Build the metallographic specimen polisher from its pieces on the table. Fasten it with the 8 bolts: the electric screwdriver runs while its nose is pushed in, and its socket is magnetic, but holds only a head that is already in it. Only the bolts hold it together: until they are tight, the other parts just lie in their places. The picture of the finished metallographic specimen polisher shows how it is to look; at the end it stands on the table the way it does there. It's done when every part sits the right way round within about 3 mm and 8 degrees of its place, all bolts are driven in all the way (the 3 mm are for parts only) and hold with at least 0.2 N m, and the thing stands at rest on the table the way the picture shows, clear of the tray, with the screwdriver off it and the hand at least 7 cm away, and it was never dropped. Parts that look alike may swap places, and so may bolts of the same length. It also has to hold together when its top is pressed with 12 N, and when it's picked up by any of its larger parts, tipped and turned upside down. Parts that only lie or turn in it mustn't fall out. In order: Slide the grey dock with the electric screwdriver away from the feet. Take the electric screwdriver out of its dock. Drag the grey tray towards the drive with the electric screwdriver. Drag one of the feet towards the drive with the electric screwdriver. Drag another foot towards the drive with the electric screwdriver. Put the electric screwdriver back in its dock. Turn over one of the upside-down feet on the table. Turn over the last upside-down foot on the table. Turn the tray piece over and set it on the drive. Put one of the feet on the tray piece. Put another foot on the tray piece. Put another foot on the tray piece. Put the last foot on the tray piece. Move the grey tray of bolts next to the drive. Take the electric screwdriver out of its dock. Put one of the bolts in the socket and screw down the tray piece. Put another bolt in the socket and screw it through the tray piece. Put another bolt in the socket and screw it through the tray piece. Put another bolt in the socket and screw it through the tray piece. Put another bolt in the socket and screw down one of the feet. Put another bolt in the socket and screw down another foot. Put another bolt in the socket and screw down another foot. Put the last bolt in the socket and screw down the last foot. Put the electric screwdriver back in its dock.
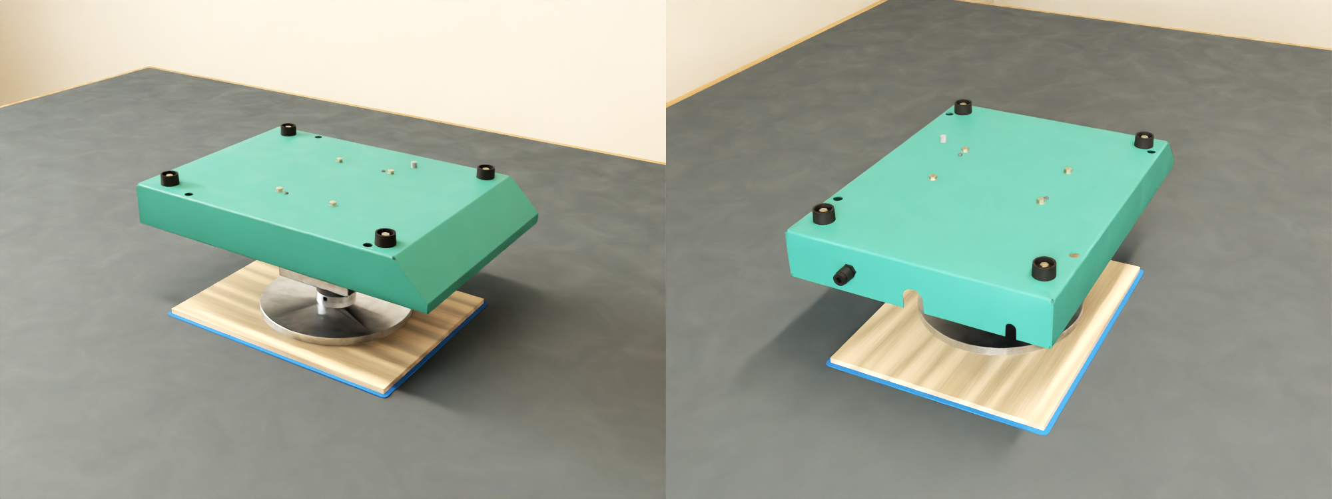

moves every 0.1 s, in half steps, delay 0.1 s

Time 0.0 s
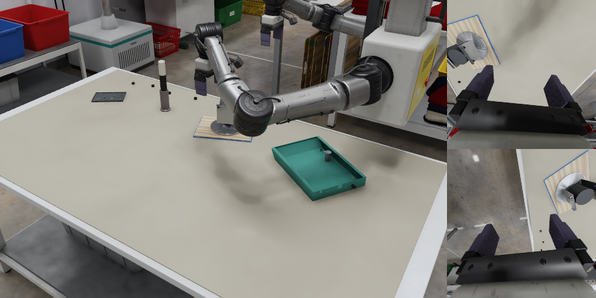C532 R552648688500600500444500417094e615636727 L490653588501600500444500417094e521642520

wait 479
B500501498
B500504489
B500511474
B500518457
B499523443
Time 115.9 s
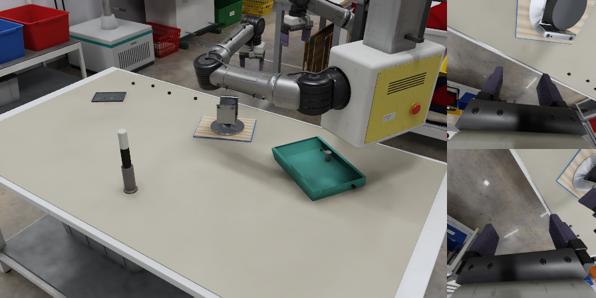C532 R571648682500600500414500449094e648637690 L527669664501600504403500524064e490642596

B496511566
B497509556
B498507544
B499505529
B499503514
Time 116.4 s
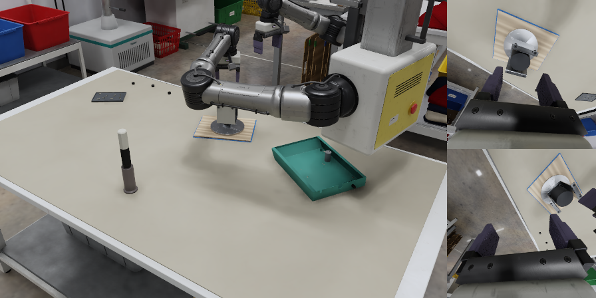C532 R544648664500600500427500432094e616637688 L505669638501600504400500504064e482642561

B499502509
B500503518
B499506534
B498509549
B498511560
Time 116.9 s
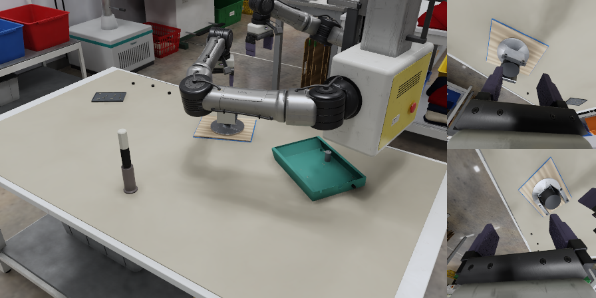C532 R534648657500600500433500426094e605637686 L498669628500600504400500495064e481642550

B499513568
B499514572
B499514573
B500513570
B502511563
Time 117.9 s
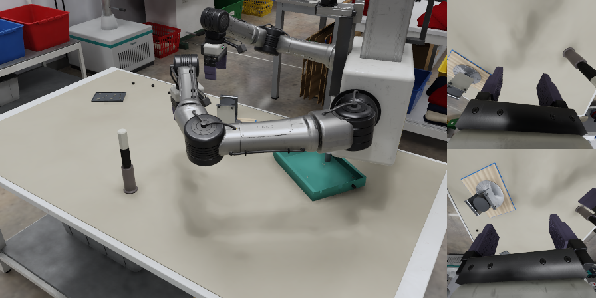C532 R495648605500600500467500406094e546637660 L472670564499600504410500457064e489642485

B502504524
B502507540
B503510555
B504512564
B505513571
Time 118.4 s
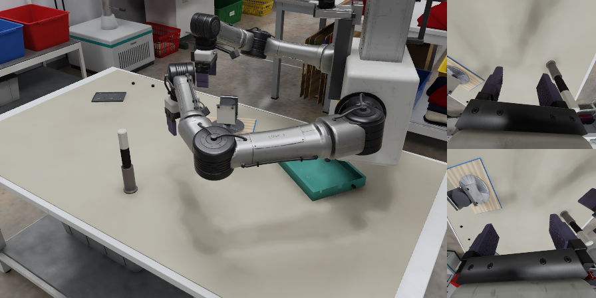C532 R486648587500600500480500402094e532637650 L469670544498600504416500445064e494642470

B506512574
B506512572
B506511567
B506509558
B505506546
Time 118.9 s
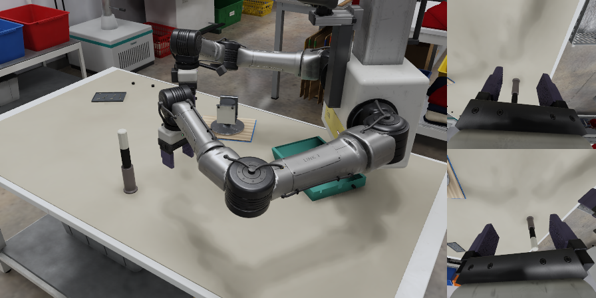C532 R474648548500600500505500400094e503637620 L469670502497600503433500426064e513642437

B503504531
B501502516
hold
hold
hold
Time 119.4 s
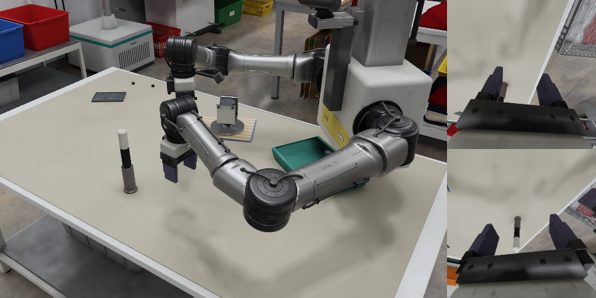C532 R473648536500600500513500401094e494637607 L471670490497600503439501420064e523642426

hold
hold
hold
hold
hold
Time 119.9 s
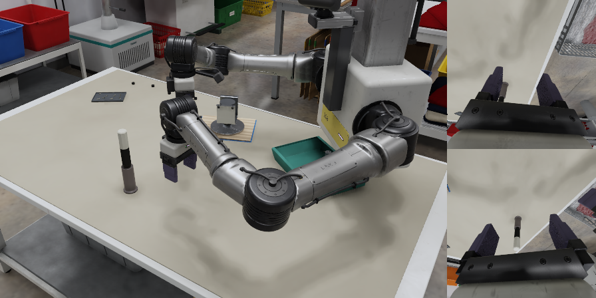C532 R473648537500600500513500401094e494637607 L471670490497600503439500421064e522642426

hold
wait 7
R494502502500504500485
R482504502499512498500e503482508
R461506505497524497466e504468511
R437506509497538497500e503460508
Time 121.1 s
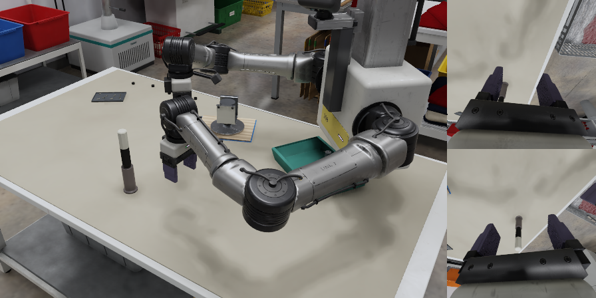C532 R470649537501600500507500400084e494635608 L471670490497600503439500420064e522642426

R421508511497550497500e502454499
R406514509496560495500e502452489
R401516513496566495500
R402512515496566495500e497488461
R405516514496566495500
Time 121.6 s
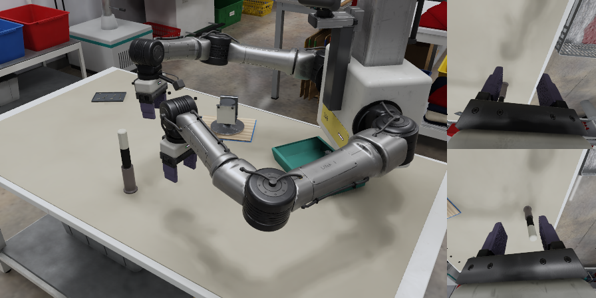C532 R448651540505600495458498409060e494625606 L471670490497600503439500421064e522642426

R406514509498564494500
R412516507497558492500
R427518504498546494500
R448524503499534498500
R473526503502518499500
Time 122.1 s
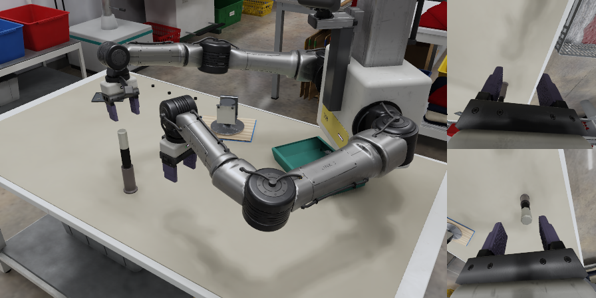C532 R425655542507599490419500441060e494625586 L471670490497600503439500420064e522642426

R491526503
R500516500
R500506500
hold
hold
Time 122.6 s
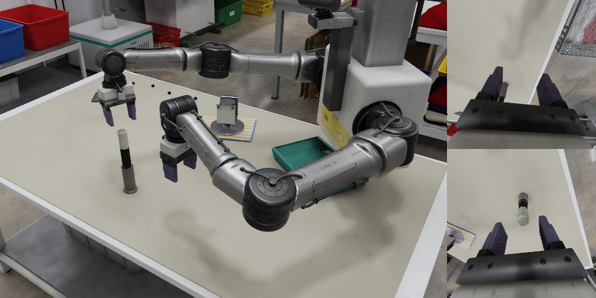C532 R423659543507599490416500445060e494626581 L471670490497600503439500421064e522642426

hold
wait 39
R500500500500500500497
R500508500498508501500
R497518499498518501492
R497530499500528500500
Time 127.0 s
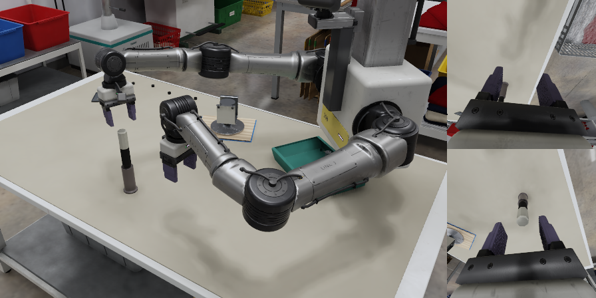C532 R423660542506599489415500447060e494627582 L471670490497600503439500421064e522642426

R499538496500534500494
R501548497500528500500
R500554500498516501496e497526522
R501558502
R501558502500500500496
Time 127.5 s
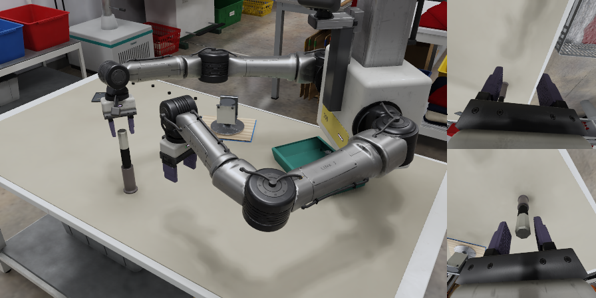C532 R423671542504599488405500467044e493633587 L471670490497600503439500421064e522642426

R500548500
R500540500
R500526500
R501518502
R500508500
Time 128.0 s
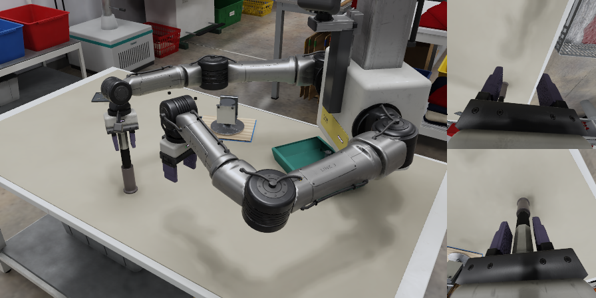C532 R423683542504599488405500467040e493639588 L471670490497600503439500420064e522643426

R500502500500500500503
hold
hold
R502502499500500500496
hold
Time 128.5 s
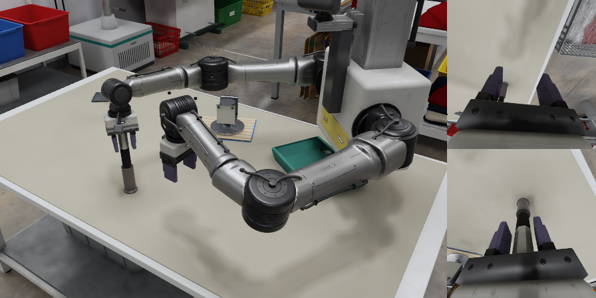C532 R423683542504599488405500467043e493640589 L471670490497600503439500421064e522643426

R500502500
R500502500500500500505
R500502500500500500514
hold
hold
hold
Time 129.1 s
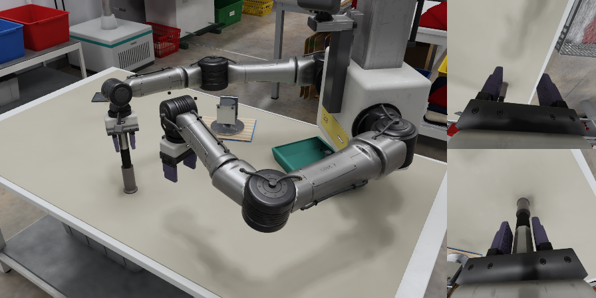C532 R423683542504599488405500467038e493640589 L471670490497600503439500421064e522643426

R501502497500500500503
R501502497500500500493
hold
R500502500
hold
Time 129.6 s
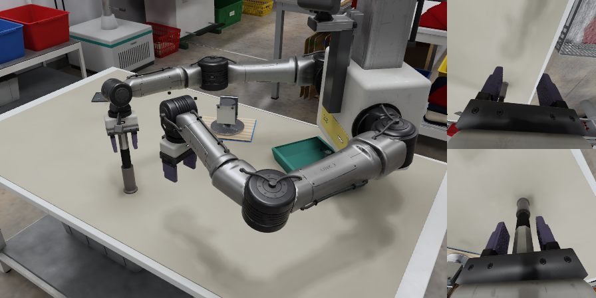C532 R423683542503599488405499468046e493640589 L471670490497600503439500421064e522643426

hold
hold
R502504499
hold
R502506499
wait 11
R502506499499500498462
hold
hold
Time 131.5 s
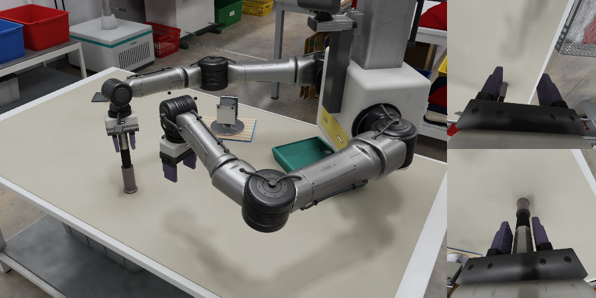C532 R423683542504599488405500467038e493640589 L471670490497600503439500421064e522643426

hold
hold
hold
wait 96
R504498501
R505484502
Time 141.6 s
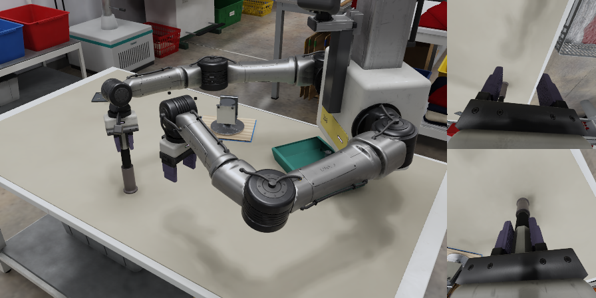C532 R423683542503599488405499468028e493640589 L471670490497600503439500421064e522643426

R507458502
R504430499
R499414496
R496410495
R497414497
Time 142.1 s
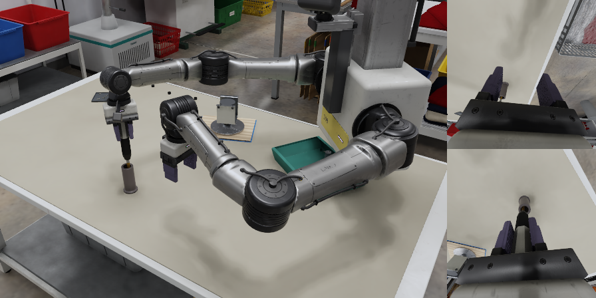C532 R424671542504599488405500468028e493634588 L471670490497600503439500421064e522643426

R500418500
R503432501
R500450500
R499472498
R499486498
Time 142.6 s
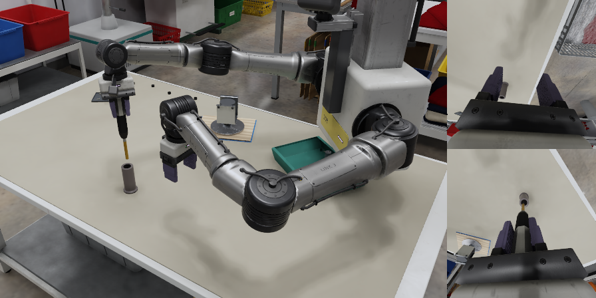C532 R424653542504599488405500467028e494624582 L471670490497600503439500421064e522643426

hold
hold
hold
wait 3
B499499502
B495494512
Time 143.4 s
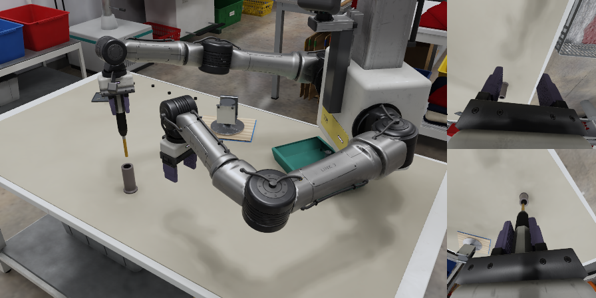C532 R424651542504599488405500468028e495623580 L471670490497600503439500421064e522643426

B488487529
B481480546
B475474558
B470471566
B468472568
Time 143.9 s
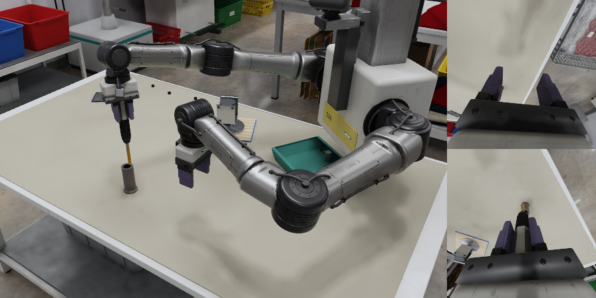C532 R430651528506599489410500456028e496623575 L483670482497600502449500414064e542643426

B469476563
B474482552
B481488538
B490494521
B494497511
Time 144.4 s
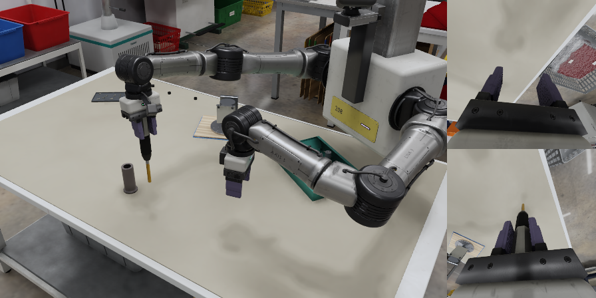C532 R449651507508599490421500439028e502623566 L510670473496600502468501405064e579643429

B491495517
B481490534
R505502502500500500500 B471485551
B464483562
B461483567
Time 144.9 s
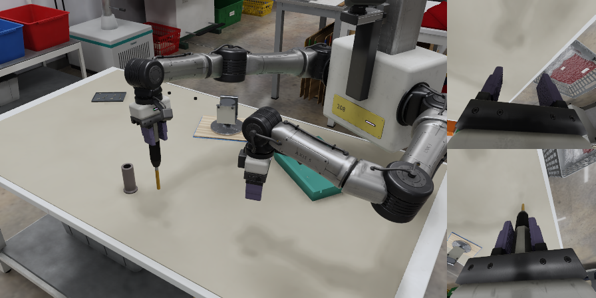C532 R459651497509599491428500431028e507623562 L523669469496600501478500402064e597643433

B461485565
B465489558
B473493545
B483496528
hold
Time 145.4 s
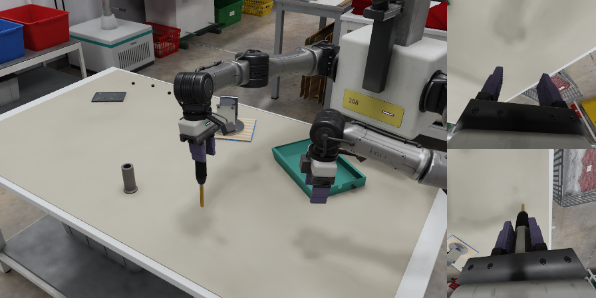C532 R490652479511599493444500417028e522623553 L559670467496600501500501400064e638643446

hold
hold
hold
hold
hold
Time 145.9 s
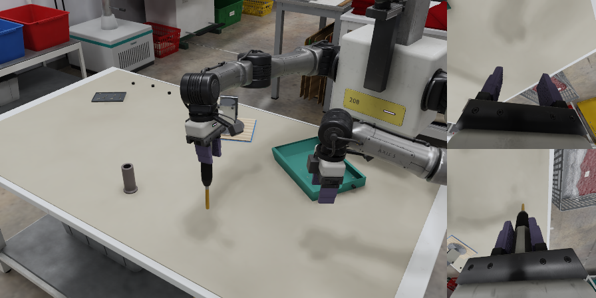C532 R492651478511599493446500416028e523623552 L561669466496600500502500400064e641643448

hold
hold
hold
hold
hold
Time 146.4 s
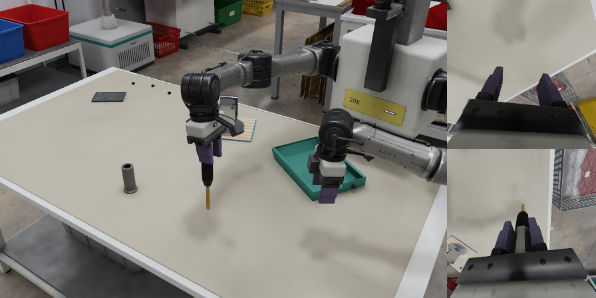C532 R492651478511599493446500416028e524623552 L561670466496600500502500400064e641643448

hold
hold
hold
R500506500 L500508500
R500522500e500524500 L500524500e500524500
R498540501e502542499 L500542500e500544500
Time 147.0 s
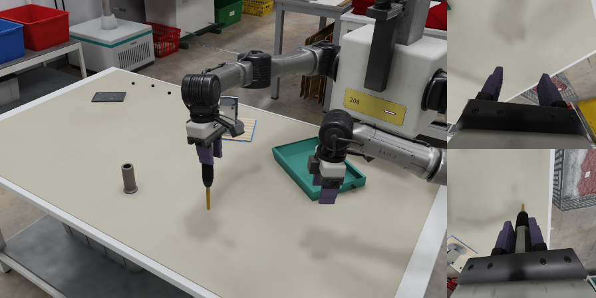C532 R492652478511599493446500416028e523623552 L561671466496600500502500400064e641643448

R501552502e504554499 L500552500e498554501
R500552500e504554499 L500552500e498554501
R500550500e504554499 L498554501e500554500
R500542500e504546501 L500546500e500548500
R500530500e504530501 L499532498
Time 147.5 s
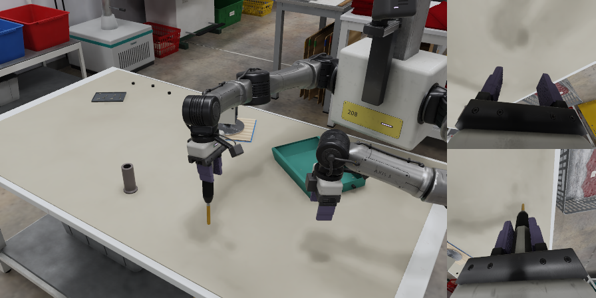C532 R492666478511599493446500416028e523637552 L561685467496600500502500400064e641656448

L499514498
hold
hold
hold
hold
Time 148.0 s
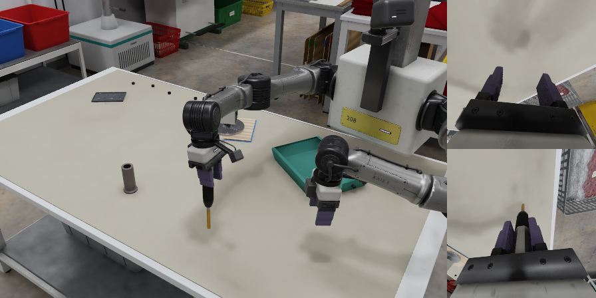C532 R492669478511599493446500416028e524640552 L561687466496600500502500400064e641661448

hold
hold
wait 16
R499498503
R494500515498504501500
R490500531495508504500
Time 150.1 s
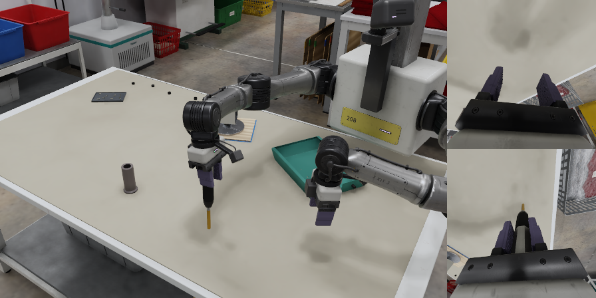C532 R492669478511599493446500416028e523640552 L561688466496600500502500400064e641661448

R482500557491512505500
R478498577489516506500
R471498595487520505500
R471496605485522505500e436516639
R470498610486522507500 Le502494499
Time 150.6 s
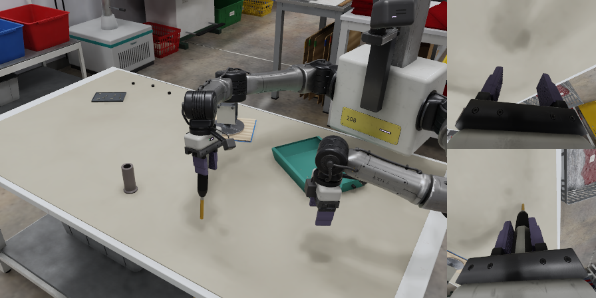C532 R488669493505599484436491423028e505645577 L561688466496600500502500400064e641661448

R474502607486522507500
R473502605484522508500
R473508605484524508500
R473506605484524508500
R472510603484522508500
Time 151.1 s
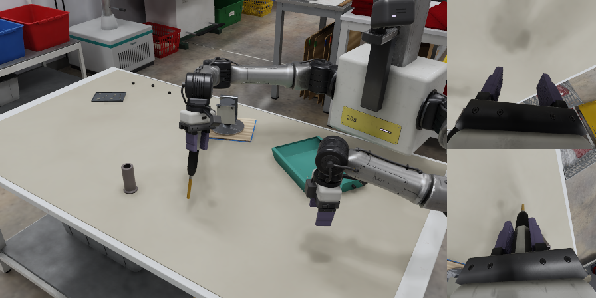C532 R480670521493595469423475441028e495650613 L561688466496600500502500400064e641660448

R474510607483522506500
R475508610483522506500
R474508608483522506500
R475510604484522508500
R475512604484524508500
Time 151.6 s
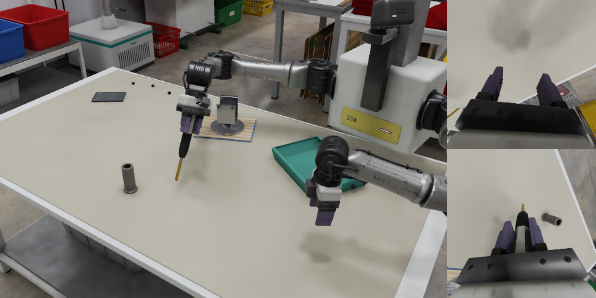C532 R473673549480588458415462463028e499655646 L561688466496600500502500400064e641660448

R474512607483524506500
R472510607483522506500
R472510607483522506500
R471512605481524507500e572498591
R471516605481524507500
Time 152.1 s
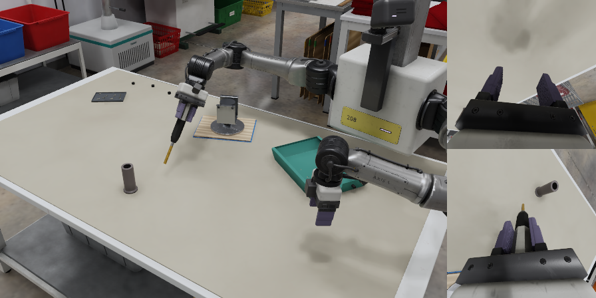C532 R466676577465579450412453488028e514655674 L561688466496600500502500400064e641660448

R472514609481524507500e577496575
R473508611481524507500 Le500494500
R473512611481524507500e576494560
R475516610481524507500
R474520607480524505500
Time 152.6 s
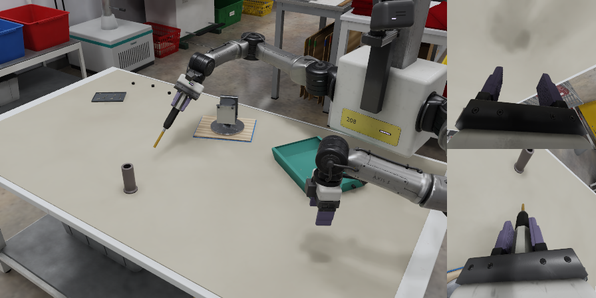C532 R458680606449567447416449516028e534653694 L561687466496600500502500400064e641660448

R469520606480524505500
R467516605479524505500e552508527
R466512603479526505500 L498498501
R467510600479526505500
R467508600479526505500
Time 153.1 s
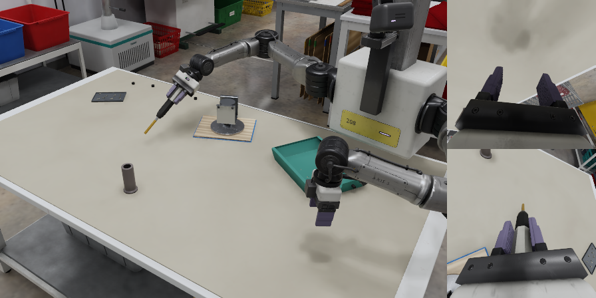C532 R450685634435555448424451543028e549654703 L561688466496600500502501400064e641662448

R467512605479526505500e527530512
R466512609478526503500 Le502494499
R465510612478524503500
R463506612478526503500
R459512607478526503500
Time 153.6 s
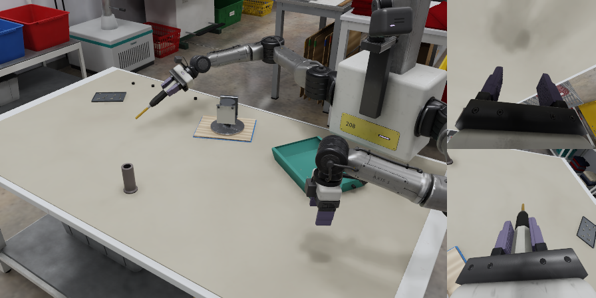C532 R441688662422542455439460568028e556663706 L562687466496600500502500400064e641660448

R455514607478526503500
R454514605477526502500
R455514607477526502500
R456510604477526502500e465534472
R457508602477526502500 Le500500500
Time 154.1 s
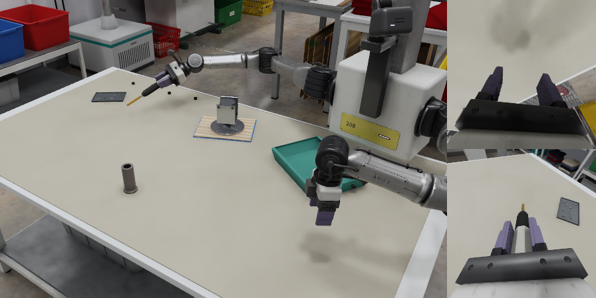C532 R430692691412533466458476587028e552674703 L562687466496600500502500400064e641660448

R454506601477526500500e442512461
R449508604477524500500 Le498508501
R454500586481520500500e417482444
R462514568485518499500e416476440 Le498508501
R477510542491512499500
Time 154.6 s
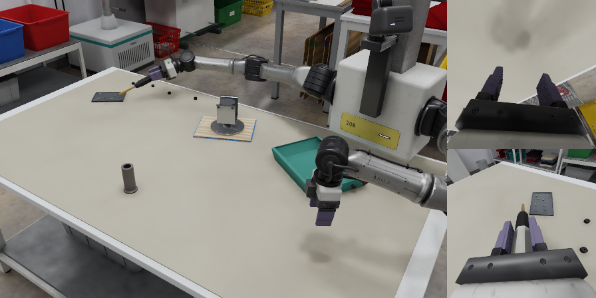C532 R418695718406528480477496597028e536679693 L562688466496600500502501400064e641660448

R488526521496506499500
R496522506
R499508498
hold
hold
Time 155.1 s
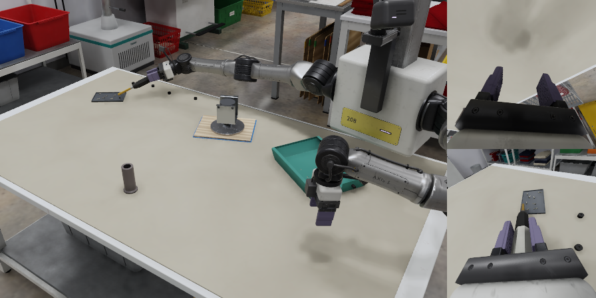C532 R415699723405528484483500599028e526676685 L562687466496600500502500400064e641660448

hold
hold
hold
R498498501
hold
hold
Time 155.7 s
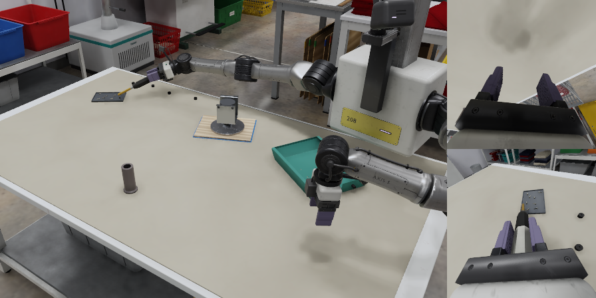C532 R415699723405528484483500599028e526676685 L562687466496600500502500400064e641660448

hold
hold
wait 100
R500500500499500503500
R502506499499500504500
R504514499499502504500
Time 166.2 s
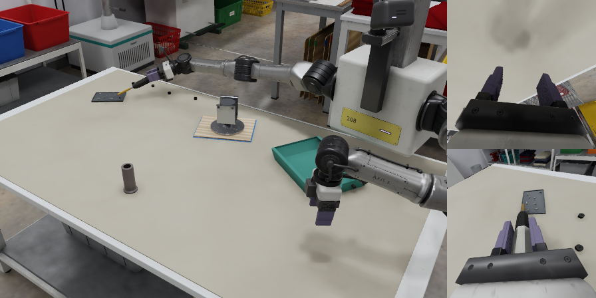C532 R415699723405527483483500599028e526677685 L561687466496600500502500400064e641660448

R503518497499502504500
R501516497
R501512497
R499510498
R499510498
